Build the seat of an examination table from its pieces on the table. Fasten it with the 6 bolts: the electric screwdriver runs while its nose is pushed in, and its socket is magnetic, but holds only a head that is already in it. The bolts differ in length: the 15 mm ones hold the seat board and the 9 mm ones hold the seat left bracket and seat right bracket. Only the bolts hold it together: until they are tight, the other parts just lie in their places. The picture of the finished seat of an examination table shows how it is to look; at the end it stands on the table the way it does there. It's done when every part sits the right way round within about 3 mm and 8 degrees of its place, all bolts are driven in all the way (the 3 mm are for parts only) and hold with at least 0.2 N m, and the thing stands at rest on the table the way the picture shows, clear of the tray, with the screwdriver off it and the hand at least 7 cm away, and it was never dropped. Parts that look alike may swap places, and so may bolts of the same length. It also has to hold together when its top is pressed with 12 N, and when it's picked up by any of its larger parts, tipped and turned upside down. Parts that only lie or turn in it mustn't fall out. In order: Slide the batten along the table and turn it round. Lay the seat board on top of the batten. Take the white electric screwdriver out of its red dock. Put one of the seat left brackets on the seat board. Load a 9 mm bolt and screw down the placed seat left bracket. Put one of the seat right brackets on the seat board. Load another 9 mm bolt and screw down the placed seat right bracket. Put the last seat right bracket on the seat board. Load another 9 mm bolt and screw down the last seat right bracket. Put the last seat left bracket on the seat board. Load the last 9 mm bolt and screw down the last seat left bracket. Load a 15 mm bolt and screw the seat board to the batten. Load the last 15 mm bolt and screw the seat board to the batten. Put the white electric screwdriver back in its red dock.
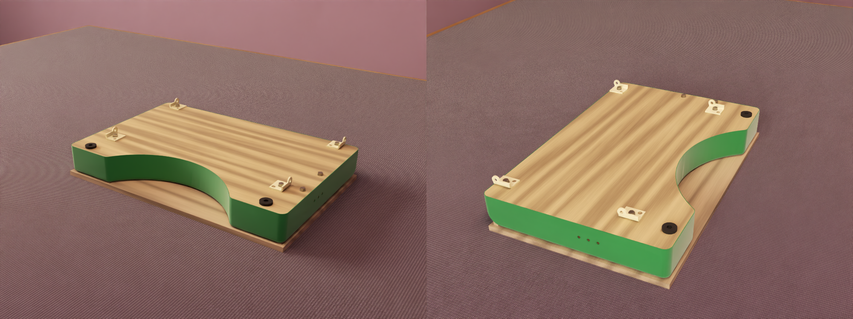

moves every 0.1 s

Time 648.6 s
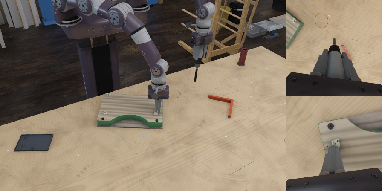C538 R516712488499600493400500506000e475604518 L567664533500600500589500546032e537550561

R499507500
hold
R499500501
hold
R498500502
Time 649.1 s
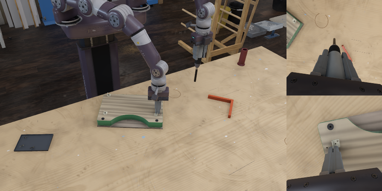C538 R516713488499600493400500506000e475606518 L567664533500600500589500546032e537550561

hold
R497500502
hold
R498500501
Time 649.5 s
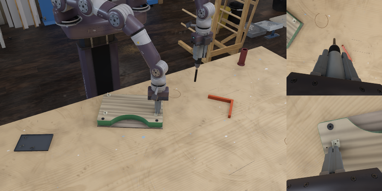C538 R516713488500600493400500506000e475605518 L567664533500600500589500546032e537550561

hold
hold
hold
hold
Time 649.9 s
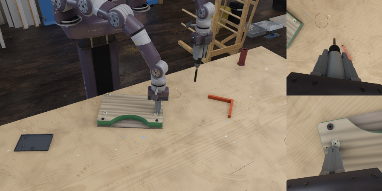C538 R516713488499600493400500506000e475605518 L567664533500600500589500546032e537550561

hold
hold
hold
hold
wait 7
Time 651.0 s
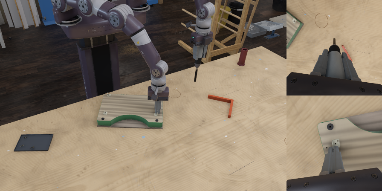C538 R516713488499600493400500506000e475605518 L567664533500600500589500546032e537550561

hold
hold
hold
hold
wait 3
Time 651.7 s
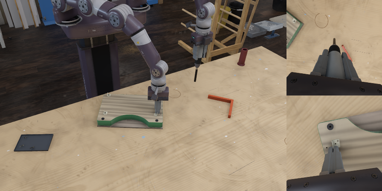C538 R516713488499600493400500506000e475605518 L567664533500600500589500546032e537550561

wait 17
R498499501
hold
hold
hold
hold
hold
R498500501500500500514
R498500501500500500512
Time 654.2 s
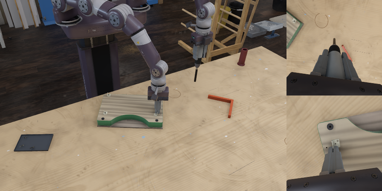C538 R516713488499600493400500506000e475605518 L567664533500600500589500546032e537550561

hold
hold
hold
hold
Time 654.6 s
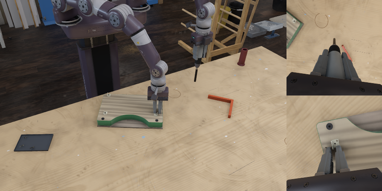C538 R516713489499600493400500506012e475605518 L567664533500600500589500546032e537550561

hold
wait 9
R499497501 L498497500
R499487501500501499500 L496489498
R497476500500504499540 L491481494
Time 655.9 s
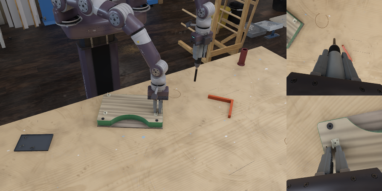C538 R516711489500600493400500507012e475603518 L567663533500600500589500546032e536549562

R482477492500515499540 L479485485
R465485484501526499540 L465494476
R454493478501532498540 L458499471
R452496476501534498533 L456500469
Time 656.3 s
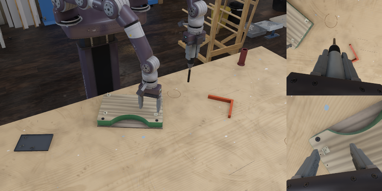C538 R504705483500600494408503539090e470592512 L555660524500600500589500546032e528547557

R452496477501534499500 L459499471
R453496478500533499500 L465499475
R454497479500533499500 L477503484
R455497481501533499500 L488508492
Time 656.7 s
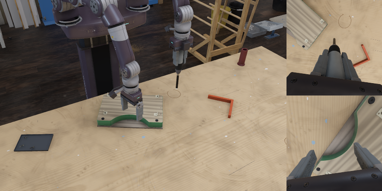C538 R483704473500600495438504579094e460586503 L540661513500600500589500546032e520548551

R454497482501533499500 L495508497
R453497483500533499500 L498505500
R452496483500533499500
R451496483501533499500 L499499501
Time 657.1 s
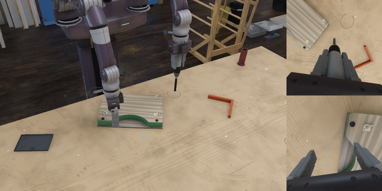C538 R463702466501600496484504599094e447582495 L539664512500600500589500546032e520550549

R452495483501533499500
R452495484501533500500
R451495484500533500500
R450495485500533500500
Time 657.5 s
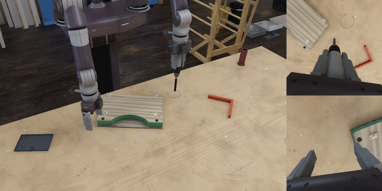C538 R442701458500600497533503594094e432580489 L539664512500600500589500546032e520550549

R449495487501533500500
R448495489501534500500
R449495491500534500500
R449496493500533500500
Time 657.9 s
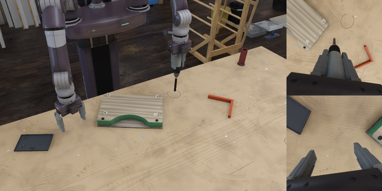C538 R420699454500600498575501566094e417579486 L539664512500600500589500546032e520550549

R448496495501533500500
R449497497501533500500
R449498499500533500500
R449499500500533501500
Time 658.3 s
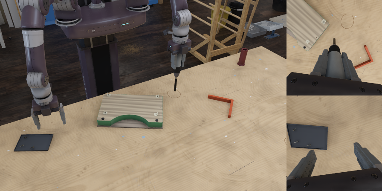C538 R398698452501600499598500522094e401579486 L539664512500600500589500546032e520550549

R453499501501531501500
R458497501501528500500
R468497501500521500500
R478497502500514501500
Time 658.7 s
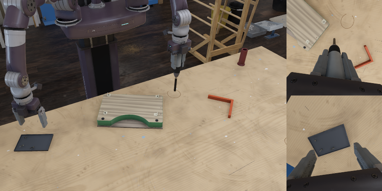C538 R380698452501600500598499481094e389580487 L539664512500600500589500546032e520550549

R487498501500508501500
R493498500500504501500
R497499501500502501500
hold
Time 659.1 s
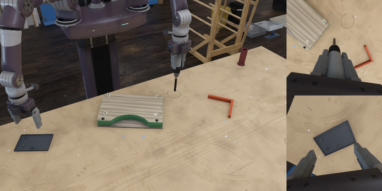C538 R376697452500600500596500473094e387580488 L539664512500600500589500546032e520550549

hold
hold
hold
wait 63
R500499501500497500460
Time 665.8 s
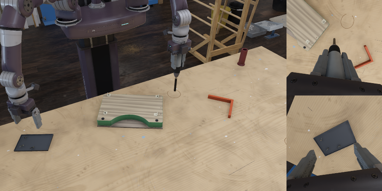C538 R376697452499600500596501474091e387580488 L539664512500600500589500546032e520550549

R499500502500488500460
R497502503500477500460
R495505504500467500460
R494506504500459499476
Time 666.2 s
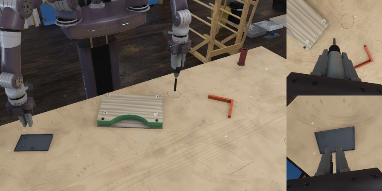C538 R375699453500600500599500513012e386582488 L539664512500600500589500546032e520550549

R494507505500456499500
R494507506499456500500
R494506505499455501500
R493506505500454500500
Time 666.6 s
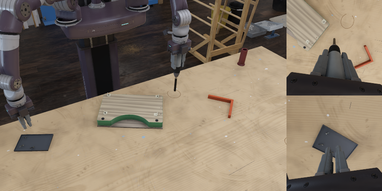C538 R372703455500600500569500573012e383584488 L539664512500600500589500546032e520550549

R493507505500455500500
R493507505500455500500
R494507505500455500500
R494507504499455500500
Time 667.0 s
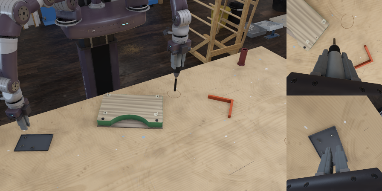C538 R369706457501600501508499600012e381588488 L539664512500600500589500546032e520550549

R494507504499455500500
R494509504500457500500
R495512504499465501500
R497514504499474501500
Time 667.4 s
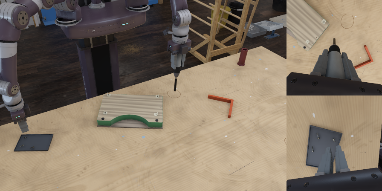C538 R367712458500600500452500588012e379592489 L539664512500600500589500546032e520550549

R498515503500486500500
R499514501
R499509500
R500504501
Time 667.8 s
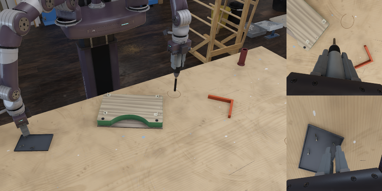C538 R366717458500600501445499584012e378598488 L539664512500600500589500546032e520550549

hold
R500499501
hold
hold
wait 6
